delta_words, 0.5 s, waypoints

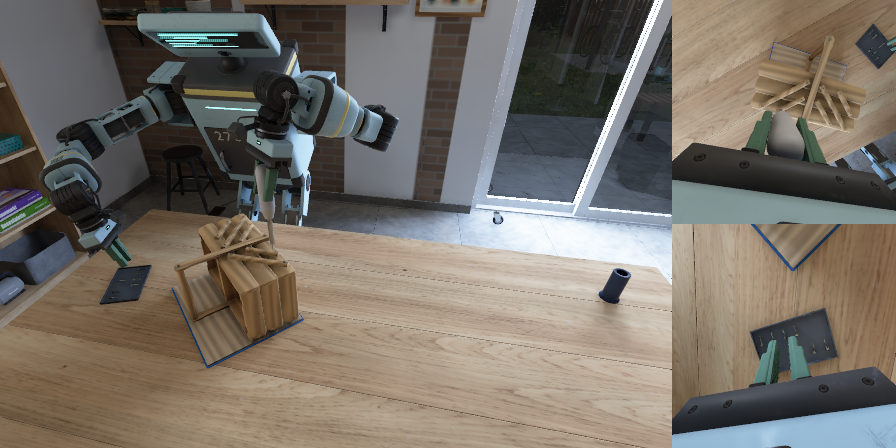R -588 629 792, 30 95 2, 8 0 -100, 15. L -157 365 693, -20 97 -15, -60 0 80, 33. Base. Camera 1468, 0 54 84, 100 0 0

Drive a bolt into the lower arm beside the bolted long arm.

R left 18 down 36 near 1 tipnear 1 ccw 1 tipleft 17 close 1 L up 1 tipaway 0 close 33 B500500500
